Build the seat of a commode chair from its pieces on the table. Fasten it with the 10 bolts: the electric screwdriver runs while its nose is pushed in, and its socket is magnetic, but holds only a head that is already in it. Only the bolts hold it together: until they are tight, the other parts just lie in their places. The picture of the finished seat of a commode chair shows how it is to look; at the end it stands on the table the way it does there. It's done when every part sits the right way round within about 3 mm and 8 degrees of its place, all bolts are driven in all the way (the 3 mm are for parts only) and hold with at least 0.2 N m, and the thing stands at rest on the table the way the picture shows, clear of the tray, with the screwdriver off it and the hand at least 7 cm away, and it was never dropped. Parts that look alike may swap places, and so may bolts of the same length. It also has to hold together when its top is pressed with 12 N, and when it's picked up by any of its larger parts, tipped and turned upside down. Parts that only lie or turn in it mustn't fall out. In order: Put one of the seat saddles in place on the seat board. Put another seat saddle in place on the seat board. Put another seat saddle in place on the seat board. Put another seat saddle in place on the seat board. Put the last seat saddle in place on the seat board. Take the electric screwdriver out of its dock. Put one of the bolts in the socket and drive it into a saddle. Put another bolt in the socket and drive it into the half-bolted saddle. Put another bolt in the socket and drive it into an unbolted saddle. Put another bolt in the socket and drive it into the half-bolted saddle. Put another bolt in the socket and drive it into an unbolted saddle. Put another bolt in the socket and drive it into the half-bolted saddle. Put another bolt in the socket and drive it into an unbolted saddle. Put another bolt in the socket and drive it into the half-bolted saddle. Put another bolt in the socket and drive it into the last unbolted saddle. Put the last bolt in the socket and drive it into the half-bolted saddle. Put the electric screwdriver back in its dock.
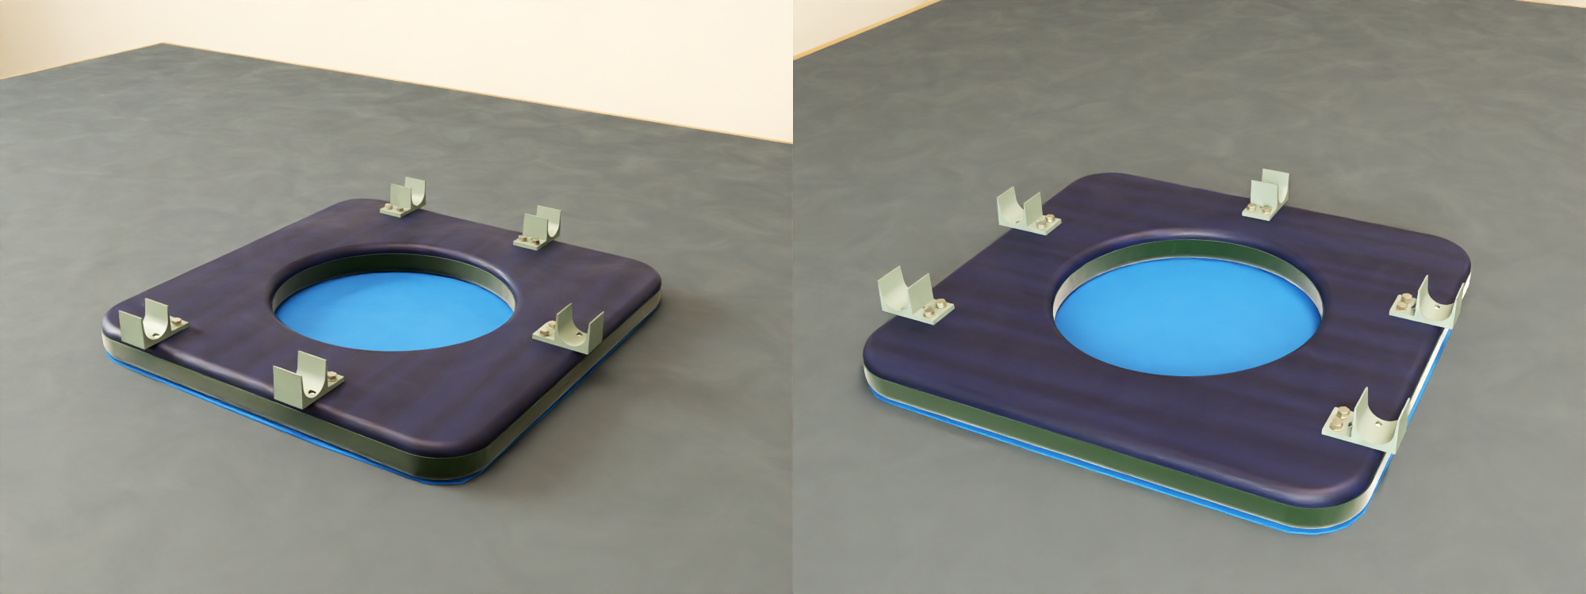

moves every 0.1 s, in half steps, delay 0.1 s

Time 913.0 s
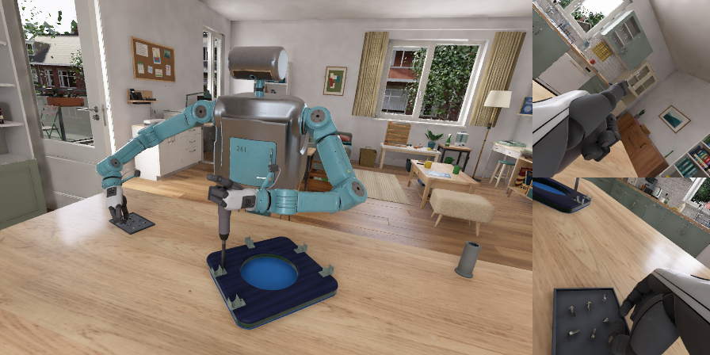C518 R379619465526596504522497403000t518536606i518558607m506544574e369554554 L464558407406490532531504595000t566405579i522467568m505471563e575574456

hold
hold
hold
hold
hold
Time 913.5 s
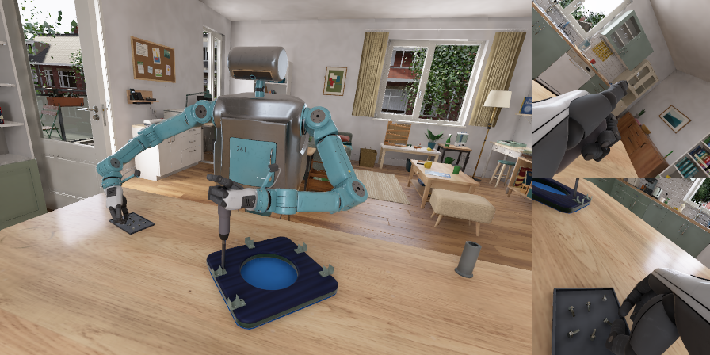C518 R379619464526596504522497403000t518536606i518558607m506544574e369554554 L464558407406490532531505595000t566405579i522467568m505471563e575575456

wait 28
L500496500
L498492501
hold
hold
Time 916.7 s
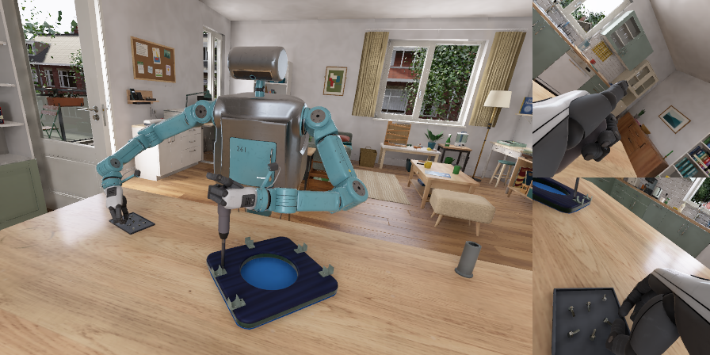C518 R379619464526596504522497403000t518536606i518558607m506544574e369554554 L463557407406490532531505595000t566405579i522467568m505471563e575574455

L500504500
hold
L500504500
L502504499
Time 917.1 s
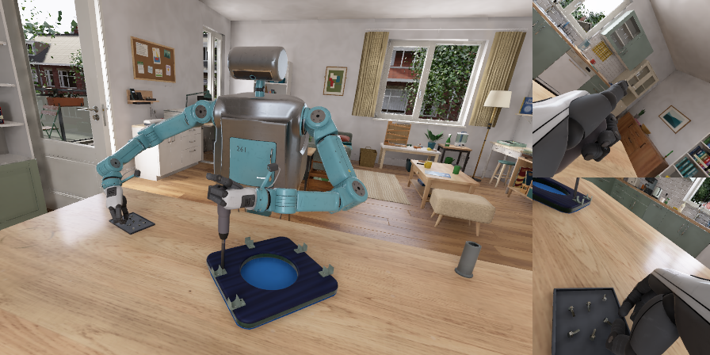C518 R379619464526596504522497403000t518536606i518558607m506544574e369554554 L463558407406490532531505595000t566405579i522467568m505471563e575575456

L500506500
L500506500
L500500500
hold
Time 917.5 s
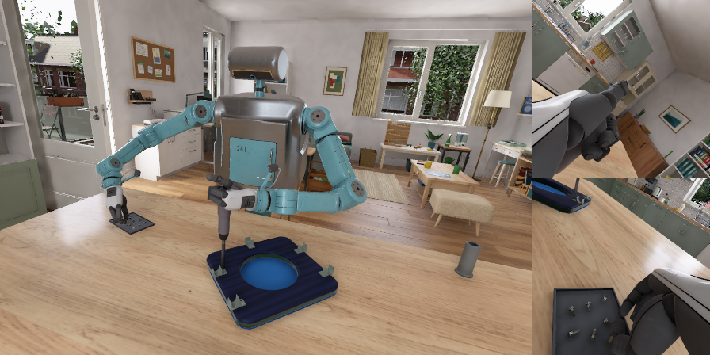C518 R379619465526596504522497403000t518536606i518558607m506544574e369554554 L464558407406490532531505595000t566405579i522467568m505471563e575575456

hold
L500498500
hold
hold
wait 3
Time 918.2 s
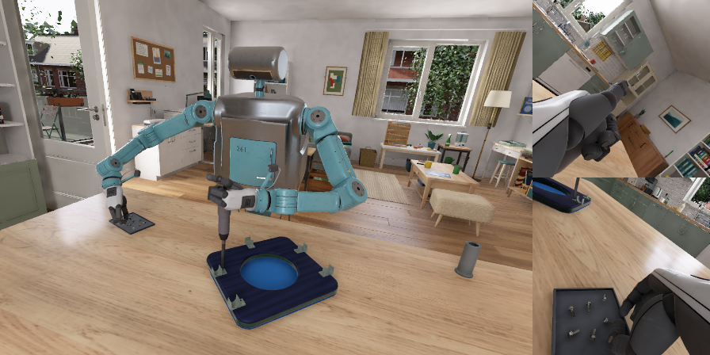C518 R379619464526596504522497403000t518536606i518558607m506544574e369554554 L464558407406490532531505595000t566405579i522467568m505471563e575575456

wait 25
L500498500
L500494500
L500492500
L502496499
L502502499
